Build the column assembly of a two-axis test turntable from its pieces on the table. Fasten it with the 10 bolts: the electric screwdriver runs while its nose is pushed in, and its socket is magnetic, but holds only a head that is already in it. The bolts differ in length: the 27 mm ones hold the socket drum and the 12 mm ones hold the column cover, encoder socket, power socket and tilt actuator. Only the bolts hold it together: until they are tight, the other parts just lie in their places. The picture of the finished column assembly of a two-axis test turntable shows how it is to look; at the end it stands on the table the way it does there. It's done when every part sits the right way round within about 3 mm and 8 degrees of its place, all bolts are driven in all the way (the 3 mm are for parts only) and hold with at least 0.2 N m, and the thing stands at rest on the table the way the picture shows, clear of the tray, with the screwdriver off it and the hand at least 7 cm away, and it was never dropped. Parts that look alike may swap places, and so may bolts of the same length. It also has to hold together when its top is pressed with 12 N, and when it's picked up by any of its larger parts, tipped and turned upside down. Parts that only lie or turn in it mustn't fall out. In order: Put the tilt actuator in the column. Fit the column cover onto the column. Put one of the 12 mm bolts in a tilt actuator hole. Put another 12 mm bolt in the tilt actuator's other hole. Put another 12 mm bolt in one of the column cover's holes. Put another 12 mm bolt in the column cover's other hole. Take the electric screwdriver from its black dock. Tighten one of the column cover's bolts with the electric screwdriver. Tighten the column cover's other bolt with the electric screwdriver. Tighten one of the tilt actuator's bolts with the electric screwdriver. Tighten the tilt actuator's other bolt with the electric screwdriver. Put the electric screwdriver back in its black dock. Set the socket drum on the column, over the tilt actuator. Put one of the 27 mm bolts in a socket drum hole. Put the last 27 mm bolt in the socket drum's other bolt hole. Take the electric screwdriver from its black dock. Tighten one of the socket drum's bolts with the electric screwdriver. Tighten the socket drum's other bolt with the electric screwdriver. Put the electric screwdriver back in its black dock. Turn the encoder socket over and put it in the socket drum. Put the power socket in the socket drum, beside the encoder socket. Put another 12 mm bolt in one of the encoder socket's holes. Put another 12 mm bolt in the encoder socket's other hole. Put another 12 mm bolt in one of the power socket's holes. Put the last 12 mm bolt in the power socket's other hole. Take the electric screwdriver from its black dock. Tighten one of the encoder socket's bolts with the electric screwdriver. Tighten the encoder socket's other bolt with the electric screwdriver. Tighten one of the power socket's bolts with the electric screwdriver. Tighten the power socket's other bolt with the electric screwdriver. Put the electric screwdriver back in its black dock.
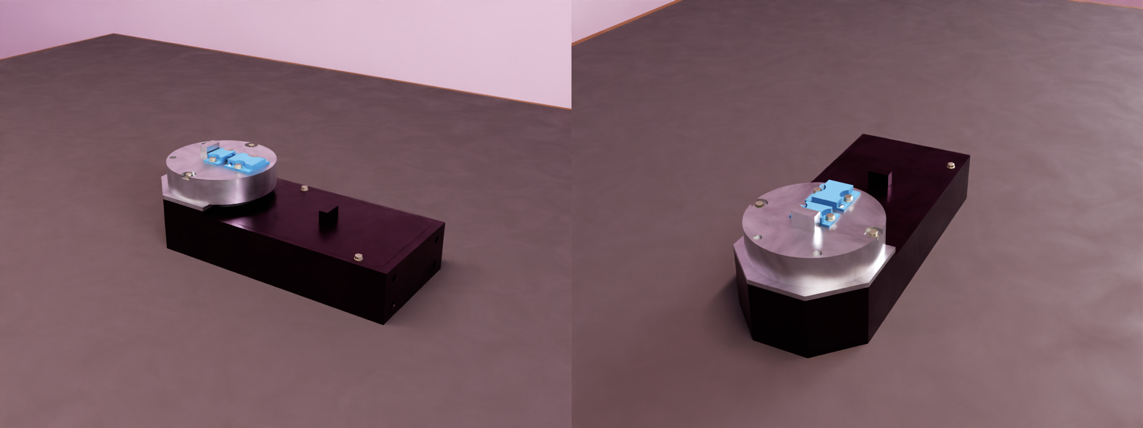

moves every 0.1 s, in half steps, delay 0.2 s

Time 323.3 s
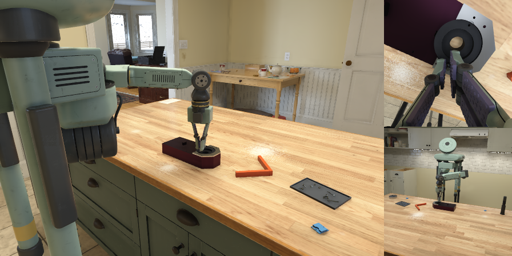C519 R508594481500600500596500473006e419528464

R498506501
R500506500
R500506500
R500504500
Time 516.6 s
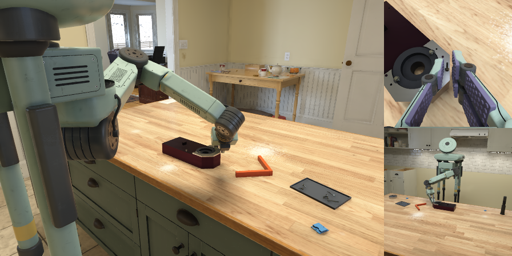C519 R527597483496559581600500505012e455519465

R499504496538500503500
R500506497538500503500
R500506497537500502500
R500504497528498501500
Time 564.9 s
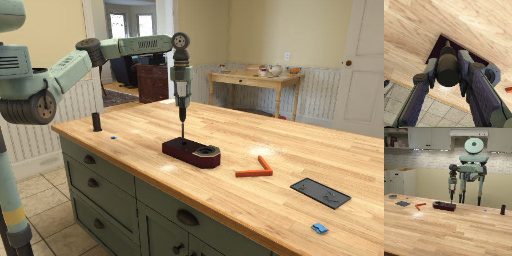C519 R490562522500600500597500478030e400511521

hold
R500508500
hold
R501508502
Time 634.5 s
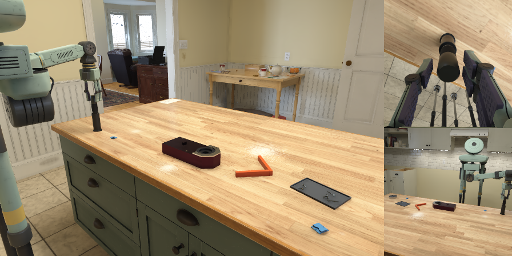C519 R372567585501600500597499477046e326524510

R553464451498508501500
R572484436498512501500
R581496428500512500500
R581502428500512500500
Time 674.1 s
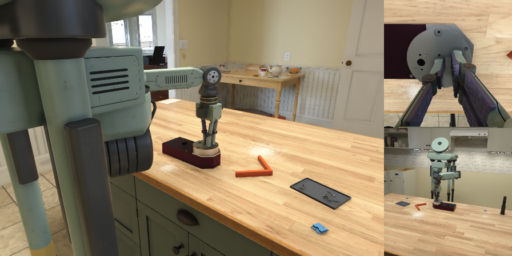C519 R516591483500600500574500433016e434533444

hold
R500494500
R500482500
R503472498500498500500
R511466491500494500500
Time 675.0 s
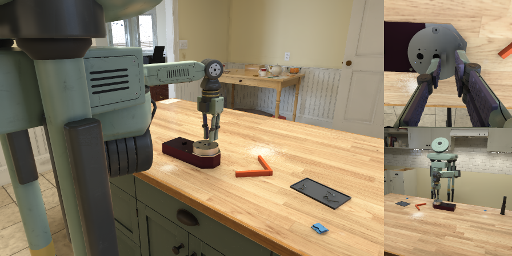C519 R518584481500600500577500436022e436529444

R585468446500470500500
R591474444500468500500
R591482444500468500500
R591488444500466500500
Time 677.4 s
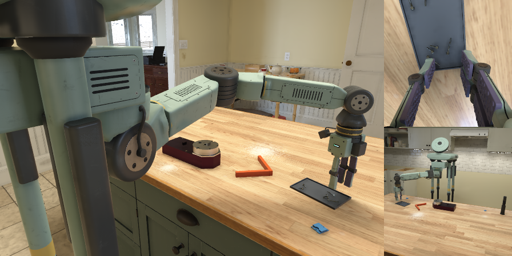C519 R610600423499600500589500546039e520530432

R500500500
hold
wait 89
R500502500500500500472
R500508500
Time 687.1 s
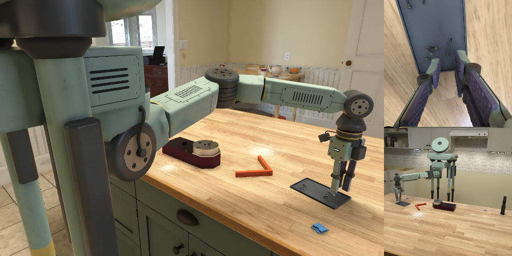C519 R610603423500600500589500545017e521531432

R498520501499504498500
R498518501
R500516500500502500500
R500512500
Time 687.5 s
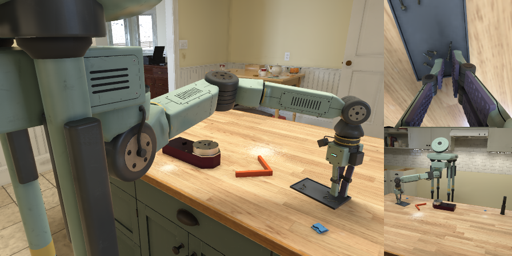C519 R609608423500600500590500543011e520534433

R500510500
hold
hold
R500502500500500500494
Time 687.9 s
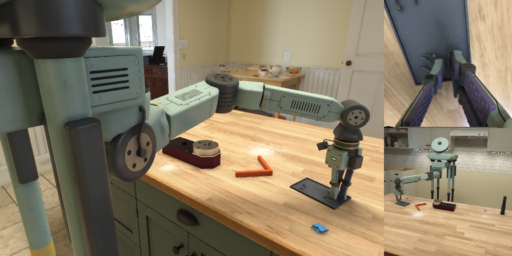C519 R609610423500600500591500542011e520535433

R500502500500500500494
R500502500500500500494
R500502500500500500493
hold
hold
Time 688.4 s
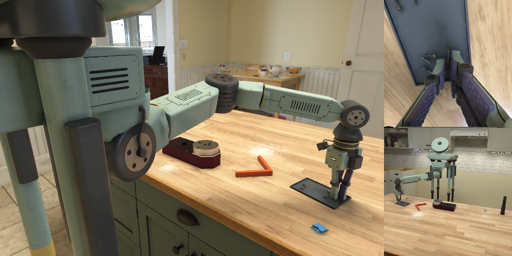C519 R609610423500600500591500542006e520535433

hold
hold
hold
hold
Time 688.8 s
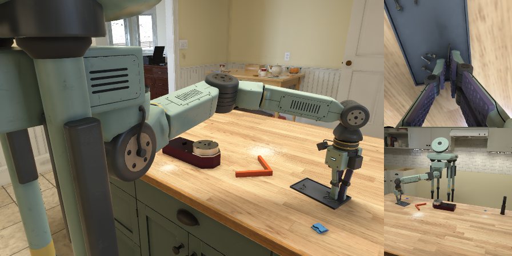C519 R609610423500600500591500542006e520535433

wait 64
R500498500
R497488500500502500500
R491474505500506500500
R477460510500516500500
R462452517500526500500
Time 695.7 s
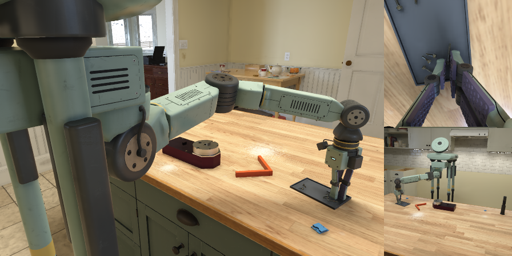C519 R609609423500600500591500542006e520535433

R450448524500538500500
R439446533500546500500
R430450537498554501500
R420454540498560501500
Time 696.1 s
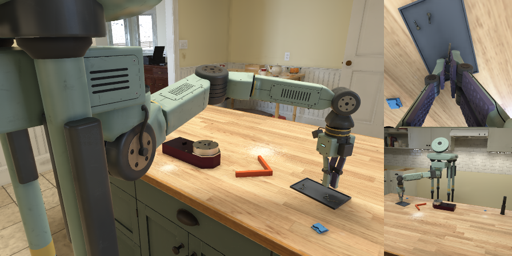C519 R600598427501600500598499520006e509527439

R415466541500562503500
R417480540500560503500
R419490539500562503500
R419498539498562501500e418512522
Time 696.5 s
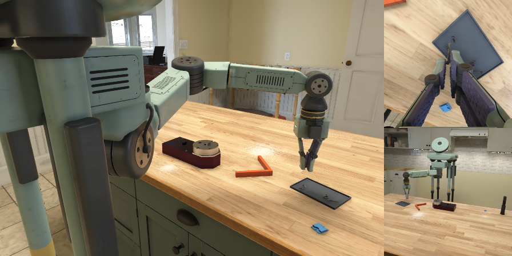C519 R584590435500600501597500478006e491523445

R419504539500560500500
R417510540500562500500
R419512539500562503500
R417516540500562503500
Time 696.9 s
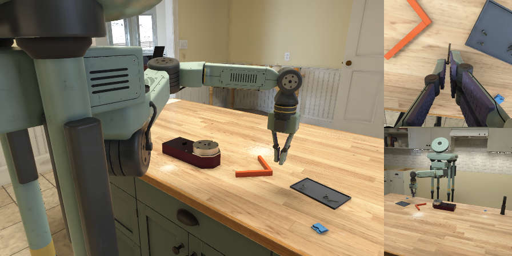C519 R566589444501600500578500438006e473526449

R422520536500558500500
R429524533500552500500
R441530529498546501500
R456530522500534503500
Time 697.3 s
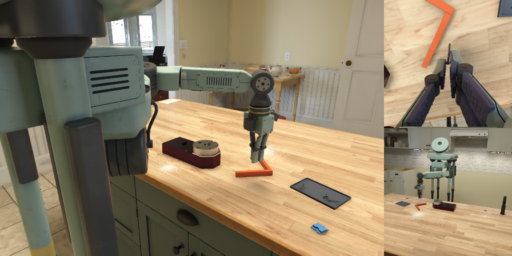C519 R551592451500600500549500413006e461528450

R471526515501522502500
R485518507500510500500
R497512502
R498508501
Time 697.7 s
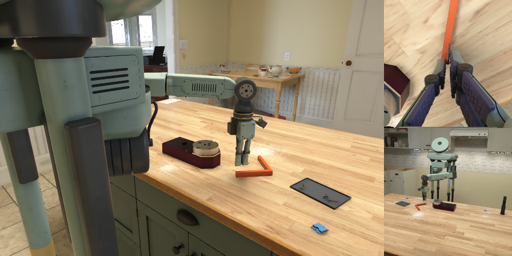C519 R541599456500600500524500403006e451533449

R500504500
hold
hold
hold
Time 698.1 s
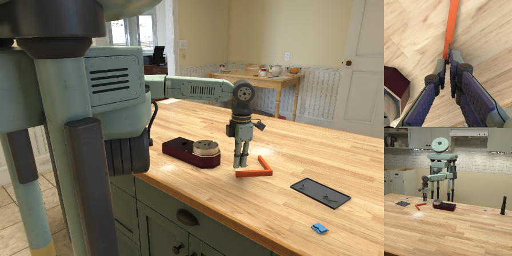C519 R541600456500600500523500403006e451533449

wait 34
R500504500500502500500
R500510500500504500500
R500514500500506500500
R500514500500506500500
R500514500502506499500
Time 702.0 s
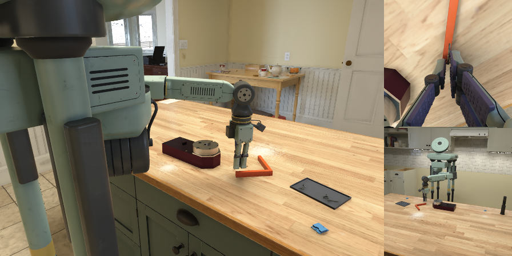C519 R541601456500600500521500402006e451534449

R501514502502506499500
R501512502
R500508500
hold
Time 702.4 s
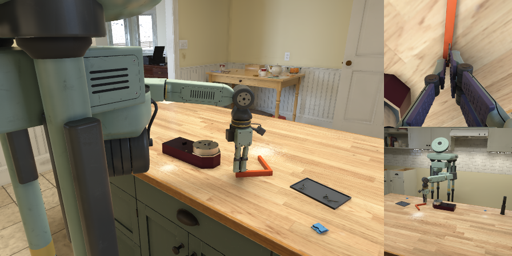C519 R541604456500600501517501401006e451535449

R498502501500500500514
R500500500500500500506
R500500500
hold
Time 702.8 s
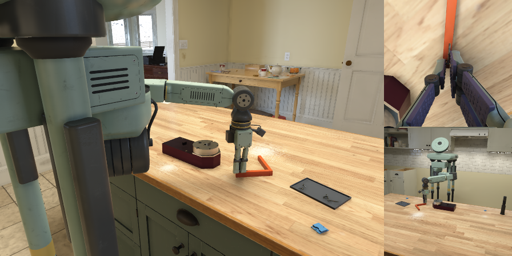C519 R541605456500600501517501401008e451536450

hold
R503498500501504492500
R508494501502508483500
R511494501503512478500
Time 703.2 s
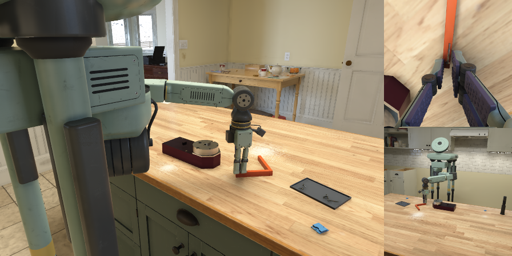C519 R541605456502600501516501401012e450536449

R511496501503512475500
R506500501502508470500
R500498500504502466500
R494498499504500463500
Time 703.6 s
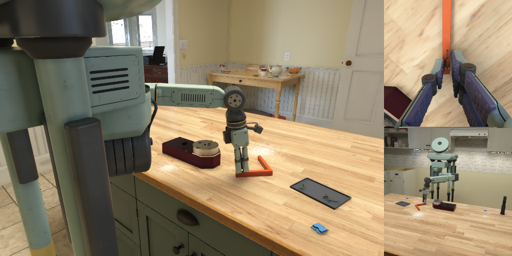C519 R543604456521598502509500400012e440541447

R493500501503500462500
R493502501502500460500e422570459
R494500499503500462500
R494500499503500462500
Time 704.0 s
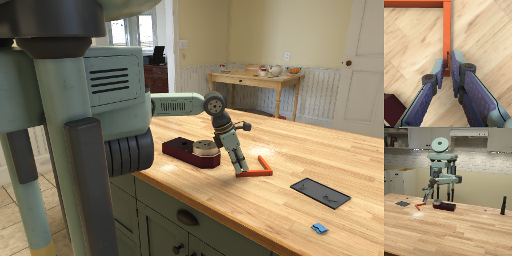C519 R542604456546589505509500400012e424552441

R496500501503500462500
R494504499502500463500
R496504498502500463500
R496504498503500462500
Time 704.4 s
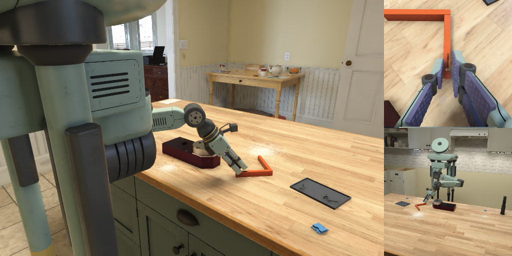C519 R541604456566575506509500400012e414564433

R496504498503500462500
R496504501503500462500
R496502501504500463500
R496504501504500463500
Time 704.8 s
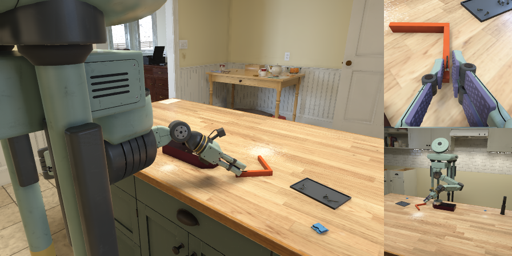C519 R540605456586551508509500400012e405584416

R496504501504500463500
R497504500502500470500e518568432
R498502501501500476500
hold
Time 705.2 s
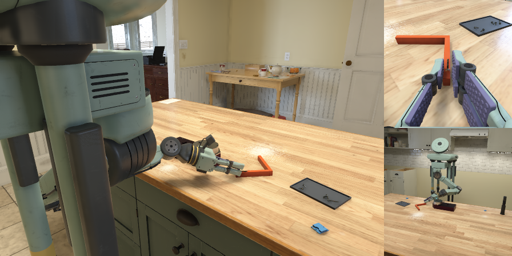C519 R539606456596528509509500400012e406600401

hold
R502500499500500500500
hold
hold
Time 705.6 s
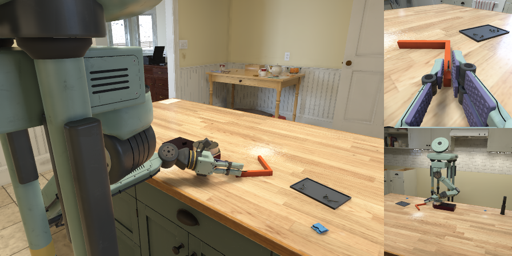C519 R539606456597523509509500400012e408604397

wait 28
R498502501
R497506500
R499508498
R500504500
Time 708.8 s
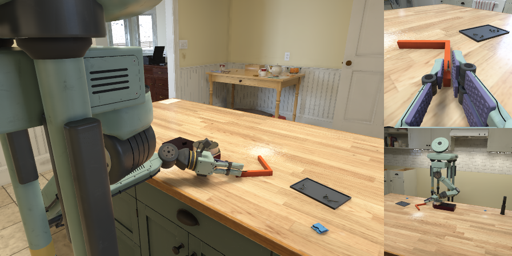C519 R539606456597523509509500400012e408604397

hold
hold
R500500500500500500488
hold
hold
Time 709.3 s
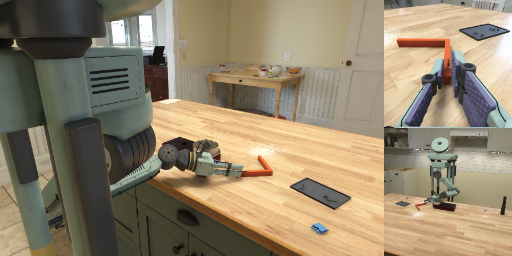C519 R539607456597523509509500400012e408604396

hold
hold
hold
hold
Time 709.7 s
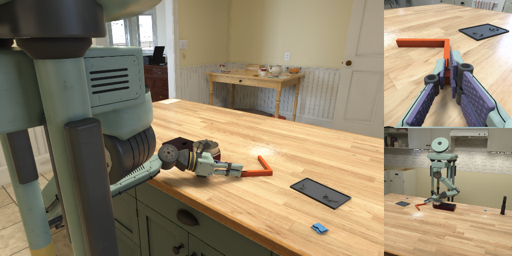C519 R539607456597523509509500400006e408604396

hold
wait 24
R500496503
R500486503
R497470502
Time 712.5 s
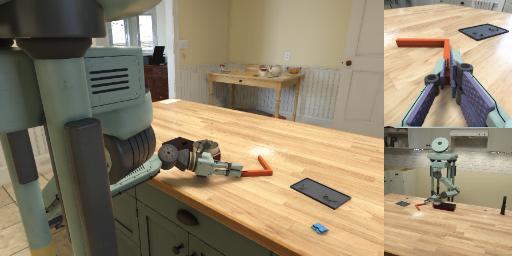C519 R539607456597523509509500400006e408604397

R497456502
R498448504501500502500
R492438506501504507500
R481432515499508518500
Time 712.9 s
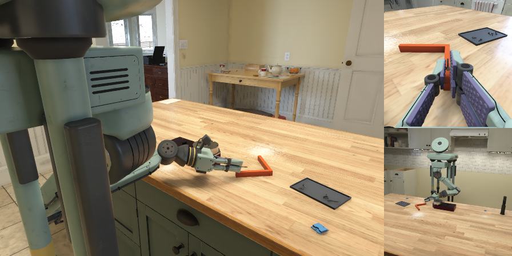C519 R539600456597523509509500400006e406599400

R467440523498516537500
R460456529498522550500
R453468534502524557500
R455478533505524558500
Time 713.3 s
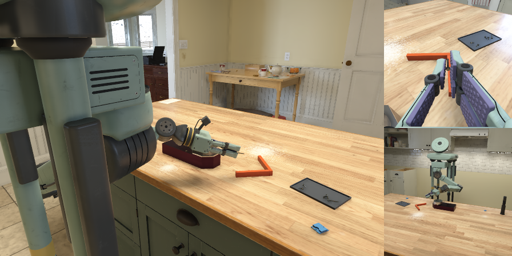C519 R534588460591541501501501400006e402577416

R456486532509524559500
R458490531510524561500
R461492528511524560500
R463494527515524557500
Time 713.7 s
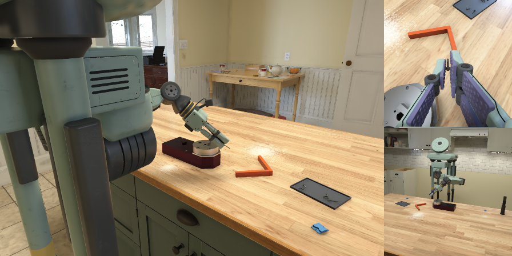C519 R525583466570571491486501401006e406556427

R461496525517524558500
R460498524519524556500
R460500521521522555500
R464504518521520550500
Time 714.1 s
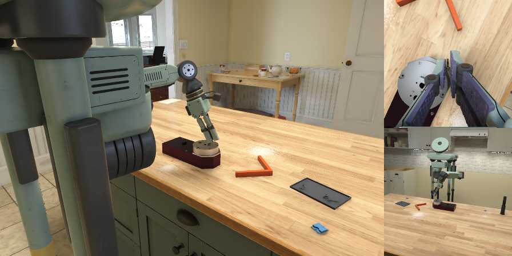C519 R517582471533594490468501405006e417534436

R468508515521518542500
R473512511518516532500
R482512506512510521500
R491512505507506512500
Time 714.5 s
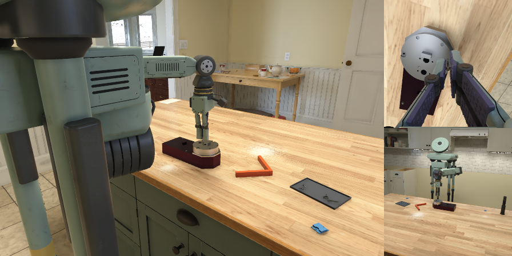C519 R509582475495600504453501412006e429519439

R497510502
R498508501
hold
R500502500
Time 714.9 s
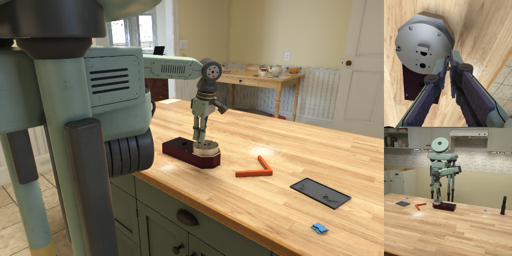C519 R508584476488599509449501414006e431518439

R500502500
hold
hold
hold
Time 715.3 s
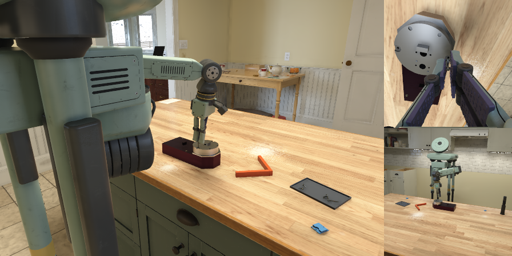C519 R508585476488599509449501414006e431518439

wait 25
R500502500500500503500
R500504500499500506500
R500508500498500507500
R500508500
R500506500
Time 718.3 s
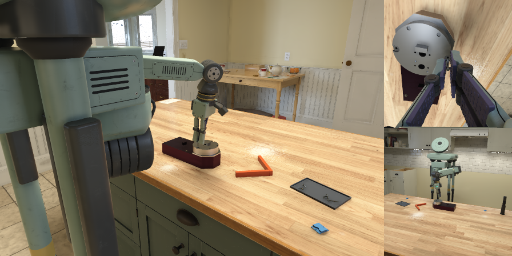C519 R508586476485599508449499414006e432518440

R498506501
R498506501
R500506500
hold
